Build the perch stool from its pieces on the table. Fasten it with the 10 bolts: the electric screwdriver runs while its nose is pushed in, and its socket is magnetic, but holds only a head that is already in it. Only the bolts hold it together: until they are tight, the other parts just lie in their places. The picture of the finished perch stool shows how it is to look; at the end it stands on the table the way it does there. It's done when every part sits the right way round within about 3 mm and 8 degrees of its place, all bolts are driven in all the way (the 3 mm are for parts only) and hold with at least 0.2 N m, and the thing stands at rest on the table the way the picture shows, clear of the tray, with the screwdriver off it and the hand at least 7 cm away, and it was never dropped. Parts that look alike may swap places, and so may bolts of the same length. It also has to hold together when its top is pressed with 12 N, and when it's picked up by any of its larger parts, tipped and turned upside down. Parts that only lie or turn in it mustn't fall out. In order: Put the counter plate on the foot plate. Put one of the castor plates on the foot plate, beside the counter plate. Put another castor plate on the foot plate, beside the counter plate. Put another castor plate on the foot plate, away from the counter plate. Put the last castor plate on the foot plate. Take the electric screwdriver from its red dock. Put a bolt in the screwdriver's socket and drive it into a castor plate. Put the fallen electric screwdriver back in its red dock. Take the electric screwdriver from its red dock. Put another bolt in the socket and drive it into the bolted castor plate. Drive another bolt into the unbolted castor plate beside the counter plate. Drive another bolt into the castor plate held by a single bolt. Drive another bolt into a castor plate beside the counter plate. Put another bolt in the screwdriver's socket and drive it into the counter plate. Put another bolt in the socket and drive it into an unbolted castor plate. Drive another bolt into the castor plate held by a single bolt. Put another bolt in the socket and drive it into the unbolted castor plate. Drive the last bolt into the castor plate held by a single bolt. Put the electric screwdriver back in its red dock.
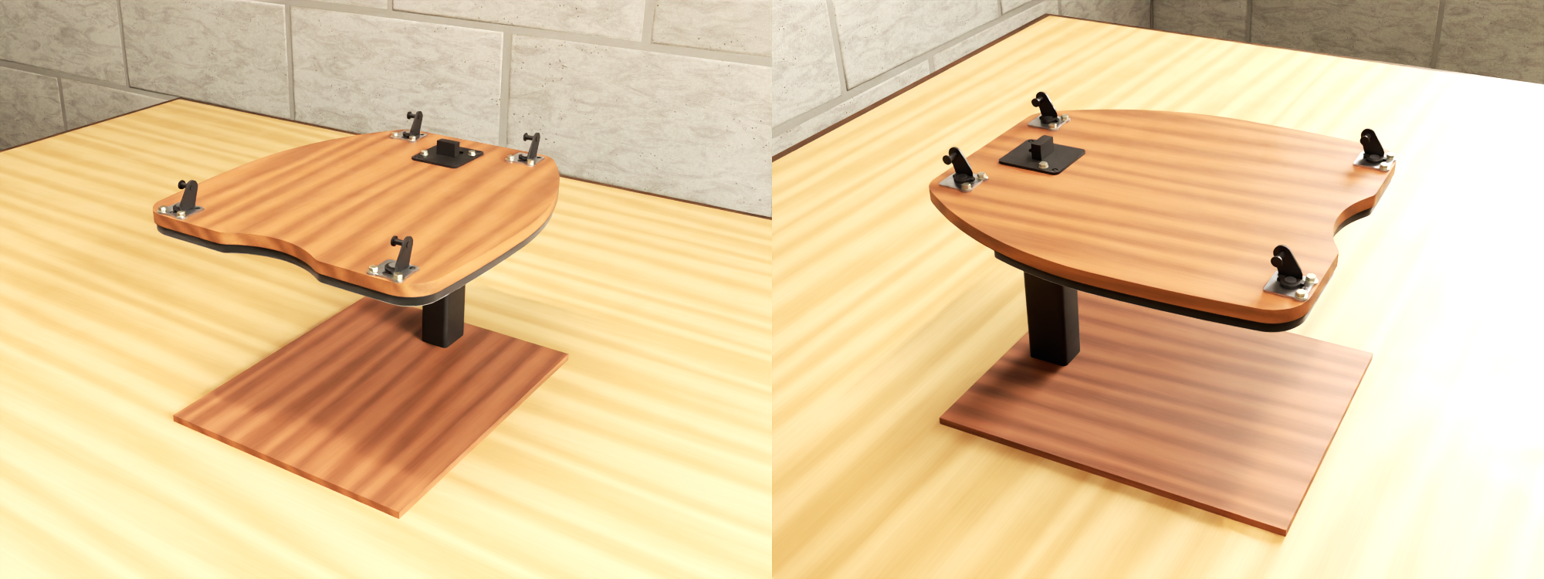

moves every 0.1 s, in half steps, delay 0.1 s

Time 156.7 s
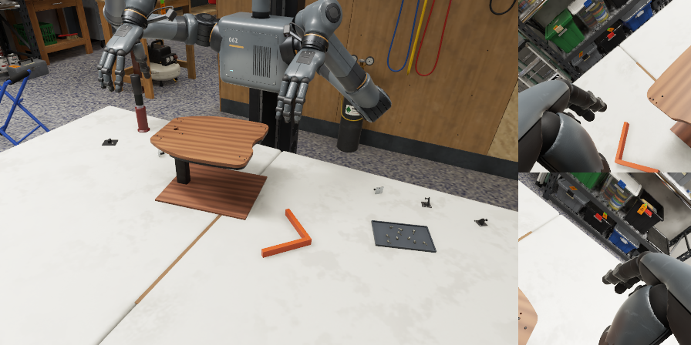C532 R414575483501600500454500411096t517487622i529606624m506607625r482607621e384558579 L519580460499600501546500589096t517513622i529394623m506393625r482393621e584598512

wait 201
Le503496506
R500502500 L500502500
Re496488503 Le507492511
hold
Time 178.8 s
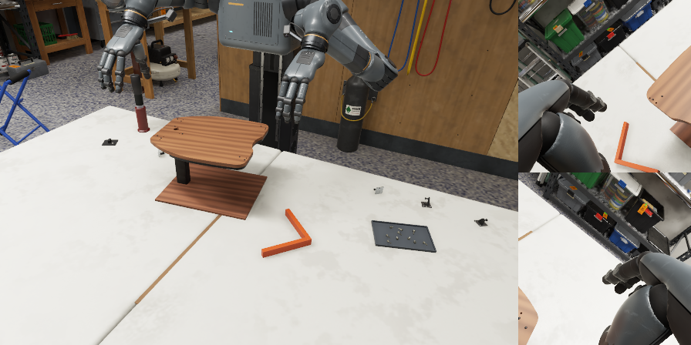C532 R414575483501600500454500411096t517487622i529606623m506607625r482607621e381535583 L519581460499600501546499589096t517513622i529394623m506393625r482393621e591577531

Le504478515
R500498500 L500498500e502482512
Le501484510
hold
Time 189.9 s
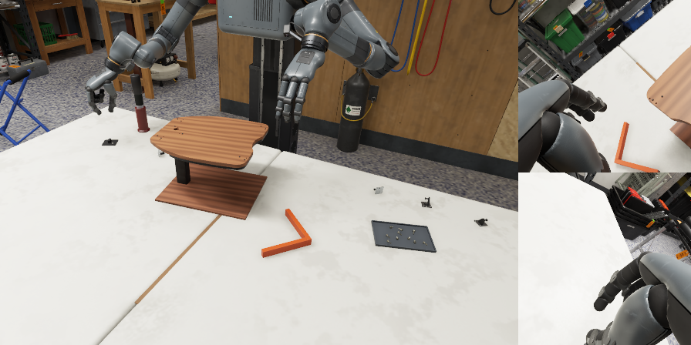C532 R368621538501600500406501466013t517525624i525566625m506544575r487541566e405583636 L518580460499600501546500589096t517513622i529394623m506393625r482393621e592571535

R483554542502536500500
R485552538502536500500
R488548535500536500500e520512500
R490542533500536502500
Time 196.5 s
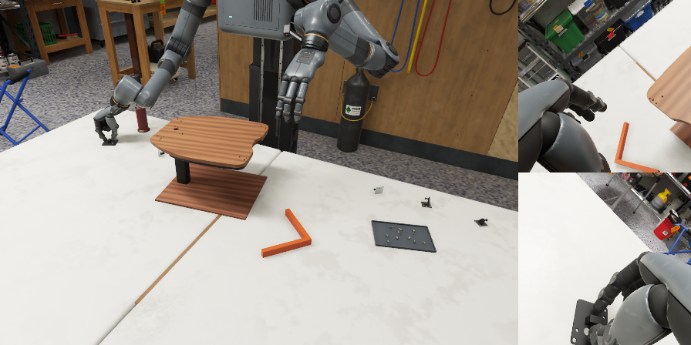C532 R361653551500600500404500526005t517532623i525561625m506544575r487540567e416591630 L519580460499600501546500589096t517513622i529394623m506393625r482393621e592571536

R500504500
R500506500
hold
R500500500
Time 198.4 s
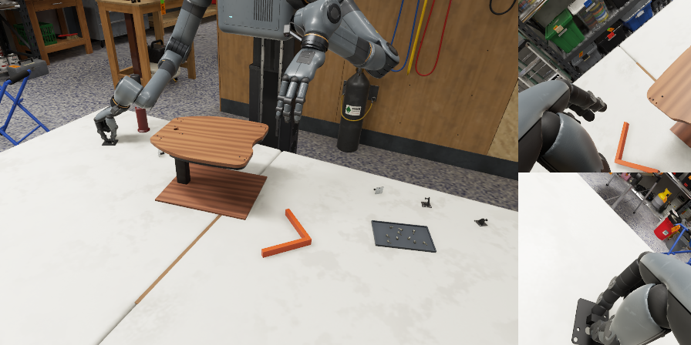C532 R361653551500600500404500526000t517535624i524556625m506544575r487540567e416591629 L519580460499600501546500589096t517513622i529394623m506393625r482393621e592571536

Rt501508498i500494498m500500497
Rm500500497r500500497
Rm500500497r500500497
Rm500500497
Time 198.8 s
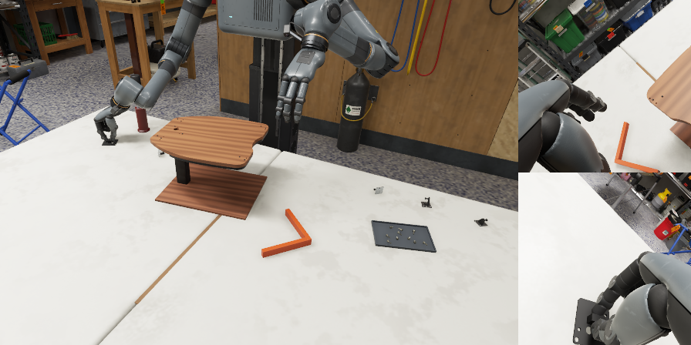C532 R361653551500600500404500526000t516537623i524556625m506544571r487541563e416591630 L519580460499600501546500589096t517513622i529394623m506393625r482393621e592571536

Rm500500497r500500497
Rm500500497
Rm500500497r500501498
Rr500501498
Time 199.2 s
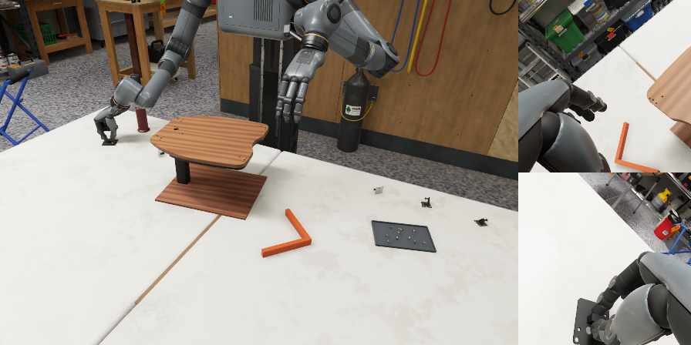C532 R361653551500600500404500526000t516537623i524556625m506544567r487541560e416591630 L519580460499600501546500589096t517513622i529394623m506393625r482393621e592571536

hold
Rr500501499
R500492498
R502478498500496500500
R507466495500488500500
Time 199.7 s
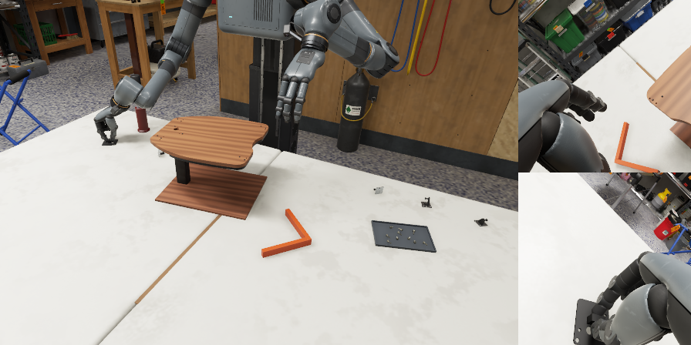C532 R361652551500600500403500526000t516537623i524556625m506544566r487542558e416591630 L518580460499600501546500589096t517513622i529394623m506393625r482393621e592571536

R511462491500476500500
R518464486500468500500
R525462479500464500500
R532458472500462500500t502506498
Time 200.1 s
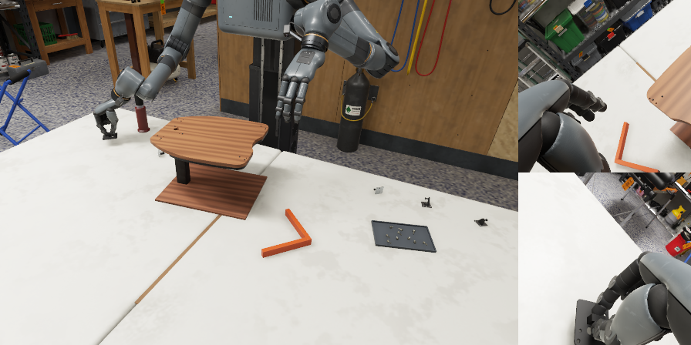C532 R364644549500600500400500507000t516537623i524556625m506544566r487542558e414589635 L518580460499600501546500589096t517513622i529394623m506393625r482393621e592571536

R534460468500464500500
R536462466500464498500e481486508
R537460464500464498500
R539462465500464500500
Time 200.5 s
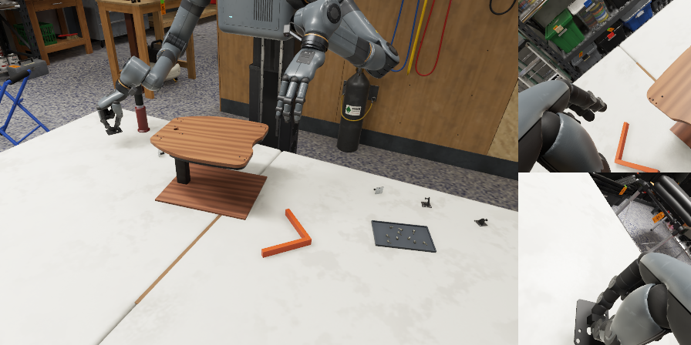C532 R372635541500600501402500478000t516537623i524556625m506544566r487542558e410586637 L519580460499600501546500589096t517513622i529394623m506393625r482393621e592571536

R538466466498464500500
R538464466498462500500
R538462468500464498500
R538458468500464498500
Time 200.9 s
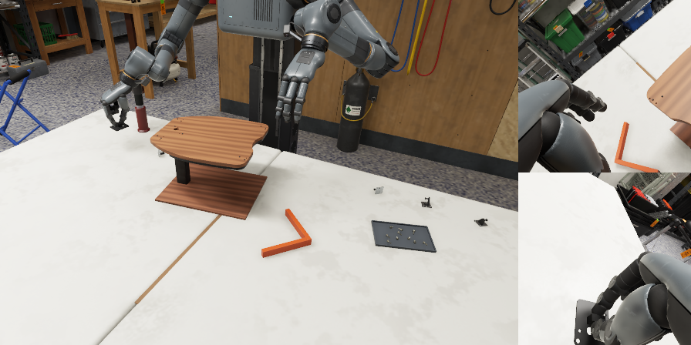C532 R381627533500600500412500452000t516537623i524556625m506544566r487542558e407584637 L519580460499600501546500589096t517513622i529394623m506393625r482393621e592571536

R538460468500464500500e473484491
R538464466500464500500
R537464464500464500500
R537462464500464498500
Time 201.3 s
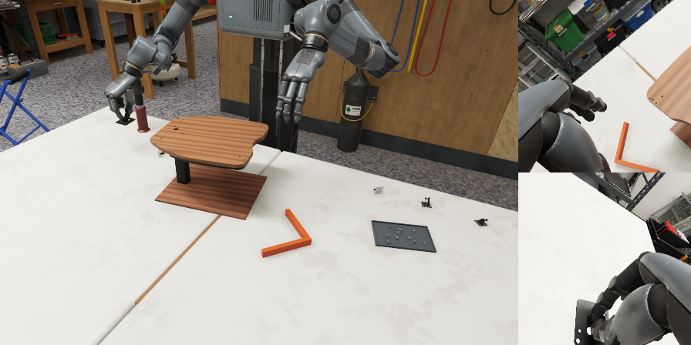C532 R389619526500600501429501430000t516537623i524556625m506544566r487542558e401581633 L518580460499600501546500589096t517513622i529394623m506393625r482393621e592571535

R536462466500464498500
R536462466498464500500
R536464468498462500500
R536464468500464498500
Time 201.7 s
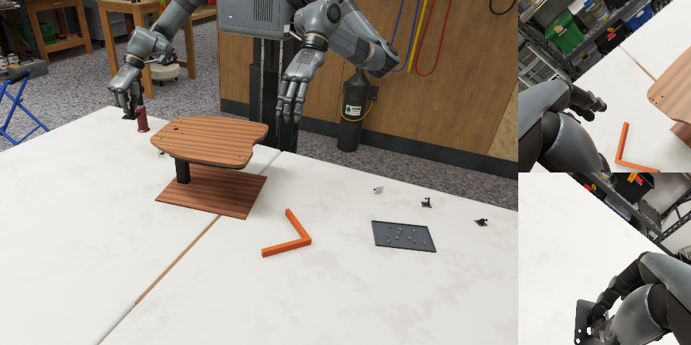C532 R398611518500600501452501412000t516537623i524556625m506544566r487542558e397578628 L518580460499600501546500589096t517513622i529394623m506393625r482393621e592571535

R534462468500464498500
R534462468500464500500
R536464466500464500500
R541466465500464498500
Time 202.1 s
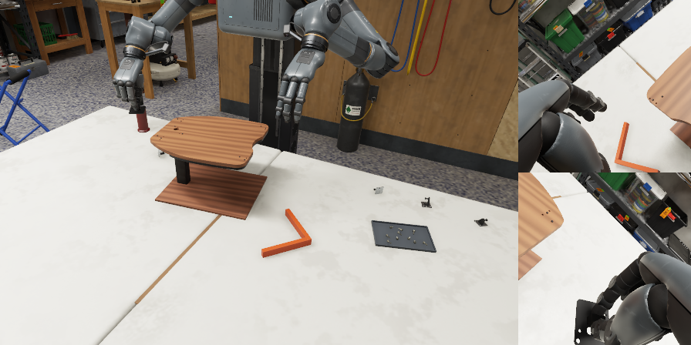C532 R406602511500600501478501402000t516537623i524556625m506544566r487542558e392574620 L518580460499600501546500589096t517513622i529394623m506393625r482393621e592571535

R543468465500464498500
R543470463498464500500
R541474461498464500500
R543480461500464500500
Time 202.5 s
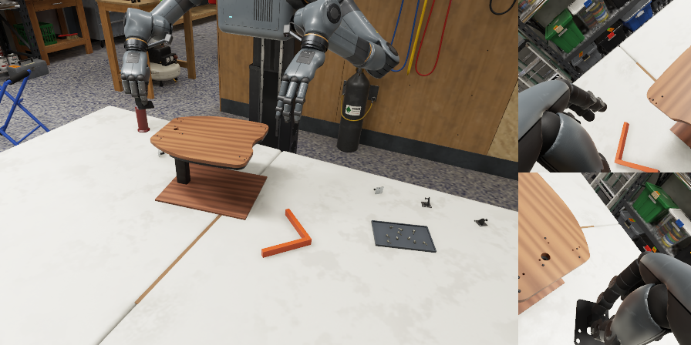C532 R416596503500600501506501400000t516537623i524556625m506544566r487542558e390571610 L518580460499600501546500589096t517513622i529394623m506393625r482393621e592571536

R543488461500464498500
R543494461500464498500
R547496462498464500500
R545498463498464500500i499493497
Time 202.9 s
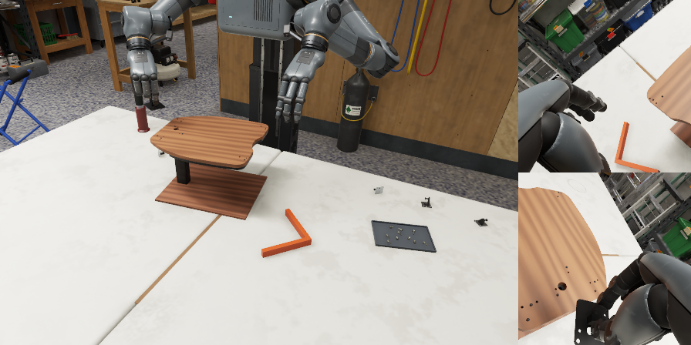C532 R425594494500600501534501406000t516537623i524556625m506544566r487542558e391568598 L518580460499600501546500589096t517513622i529394623m506393625r482393621e592571536

R541500465500464500500
R536500468500464500500
R532502472500464498500
R525504475500464498500
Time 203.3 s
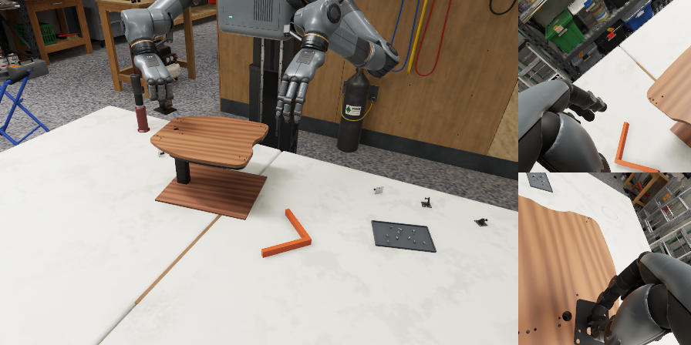C532 R435594487499600501559502419000t516537623i524555624m506544566r487542558e394565587 L519580460499600501546500589096t517513622i529394623m506393625r482393621e592571536

R519506480498464500500
R514510486498468500500
R505514493500476500500
R500512496500484500500
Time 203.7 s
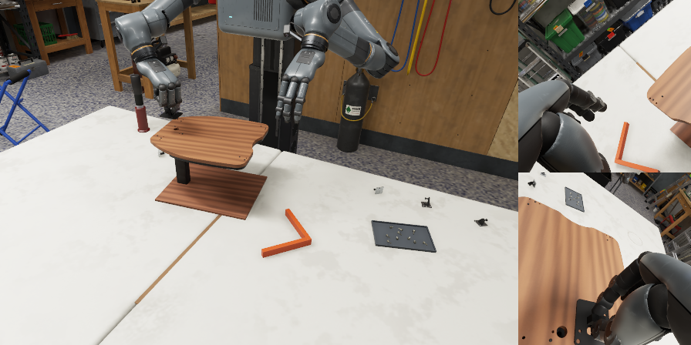C532 R438596483499600501577501437000t516537623i524555624m506544566r487542558e396563580 L519580460499600501546500589096t517513622i529394623m506393625r482393621e592571536

R500506498
hold
hold
hold
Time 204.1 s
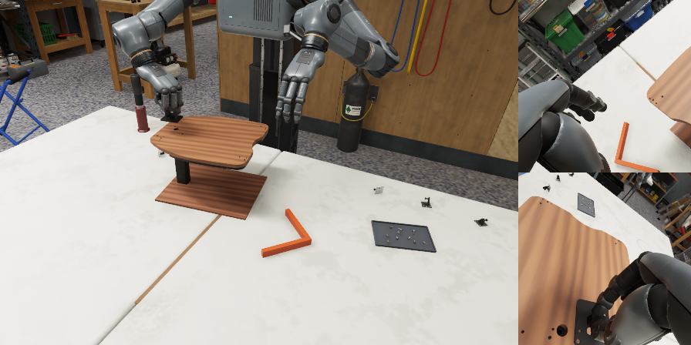C532 R438597483499600501580501440000t516537623i524555624m506544566r487542558e397562580 L518580460499600501546500589096t517513622i529394623m506393625r482393621e592571536

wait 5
R500500502
R502506512500502500500
R505516523500504498500
R507522525500506498500
R507524523500508498500
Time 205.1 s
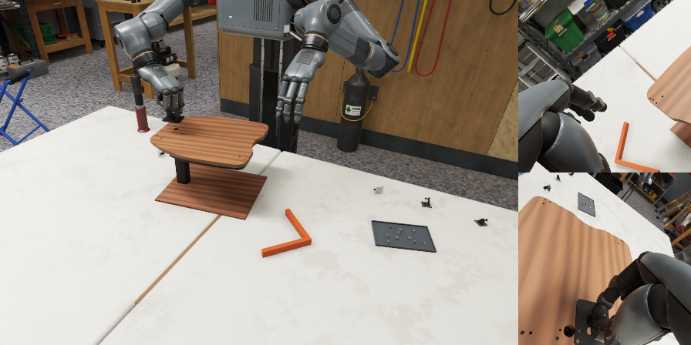C532 R439600486500600501579500439000t516537623i524555624m506544566r487542558e396565584 L519580460499600501546500589096t517513622i529394623m506393625r482393621e592571535

R508524513500508498500
R506520499498506498500
R503514494500504500500
R501508494500502500500
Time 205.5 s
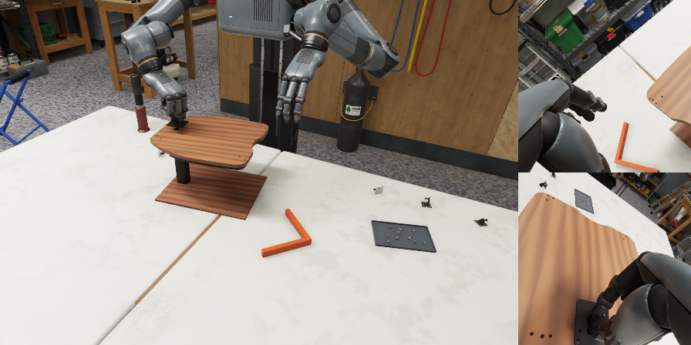C532 R441604488502600501576499435000t516537623i524555624m506544566r487542558e396568586 L518580460499600501546500589096t517513622i529394623m506393625r482393621e592571535

R502504496
R502502498
R500502500
hold
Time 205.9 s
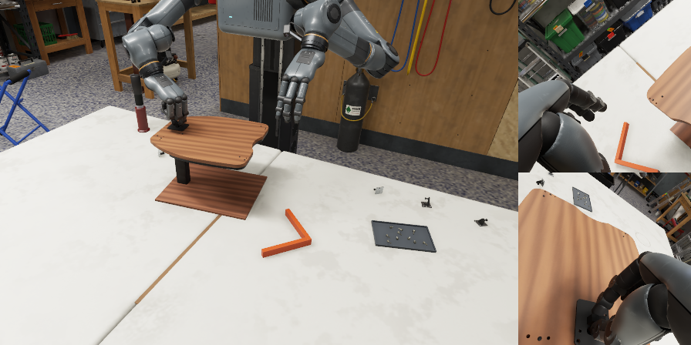C532 R441606487502600501575499434000t516537623i524555624m506544566r487542558e397568586 L518580460499600501546500589096t517513622i529394623m506393625r482393621e592571535

Rt503506499
R500500498
hold
hold
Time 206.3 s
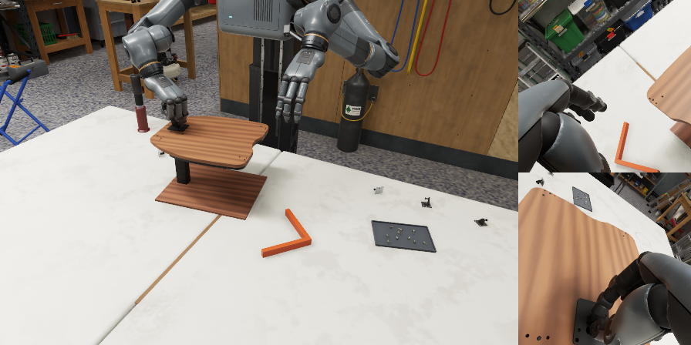C532 R441606486502600501575499434000t517537624i524555624m506544566r487542558e397568586 L519580460499600501546500589096t517513622i529394623m506393625r482393621e592571536

Rt502507498
hold
hold
hold
Rt501506498
